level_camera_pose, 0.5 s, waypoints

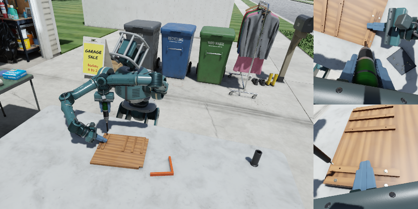R -298 895 1033, 80 58 13, 16 0 -99, 0. L -290 701 1094, 0 100 0, -100 0 1, 35. Base. Camera 930, 2 51 86, 100 -4 0
R426724508580558513516500401000 L427675523500600500400500501035 B500500500

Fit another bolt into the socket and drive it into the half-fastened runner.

R426725508580559513516500401000 L428681523500600500400500501000
